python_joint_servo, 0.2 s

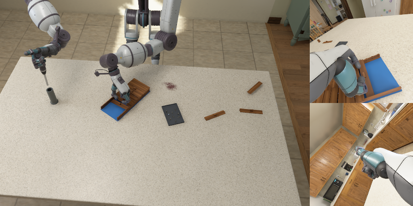R joints 88 74 -115 115 -36 -65 -146, 698 -428 354, 92 40 0, 40 -92 0, 0, tips 85 117 98, 32 54 90, 7 53 87. L joints 31 -2 -44 88 -24 -102 101, 636 -72 42, 16 -11 -98, -50 -86 2, 16, tips 24 -33 133, 26 -84 135, 8 -54 93. Torso joints 559. Base. Camera 1721 210 1376, -63 -4 -77, -8 100 1
right.servo_j([1.538, 1.292, -2.012, 2.010, -0.627, -1.134, -2.551])
right.gripper.move(0.000)
right.move_thumb(0.085, 0.117, 0.098)
right.move_index(0.032, 0.054, 0.090)
right.move_middle(0.007, 0.053, 0.087)
left.servo_j([0.546, -0.029, -0.776, 1.531, -0.418, -1.787, 1.756])
left.gripper.move(0.016)
left.move_thumb(0.024, -0.033, 0.133)
left.move_index(0.026, -0.084, 0.135)
left.move_middle(0.008, -0.054, 0.093)
torso.move(0.559)
base.move(0.000, 0.000, 0.000)

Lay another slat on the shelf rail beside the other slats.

right.servo_j([1.541, 1.294, -2.013, 2.013, -0.620, -1.131, -2.561])
right.move_thumb(0.083, 0.118, 0.098)
right.move_index(0.032, 0.055, 0.087)
right.move_middle(0.007, 0.054, 0.082)
left.servo_j([0.547, -0.027, -0.771, 1.561, -0.419, -1.814, 1.739])
left.move_index(0.025, -0.084, 0.135)
left.move_middle(0.009, -0.054, 0.092)
